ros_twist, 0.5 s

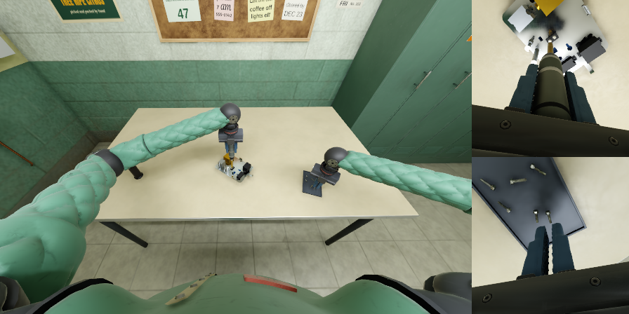R 567 -418 47, -1 1 -100, -58 -81 0, 6. L 701 13 171, 0 0 -100, 0 -100 0, 30. Base. Head -1 47. Camera 142 -5 735, 67 -1 -74, -1 -100 0

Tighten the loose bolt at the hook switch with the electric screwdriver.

right_twist: {linear: {x: 0.000, y: 0.000, z: 0.000}, angular: {x: 0.00, y: 0.00, z: 0.00}}
right_gripper: {position: 0.008}
left_twist: {linear: {x: 0.000, y: 0.003, z: -0.008}, angular: {x: 0.00, y: 0.00, z: 0.00}}
left_gripper: {position: 0.000}
cmd_vel: {linear: {x: 0.000, y: 0.000}, angular: {z: 0.000}}
head: {pan: 0.00, tilt: 0.00}
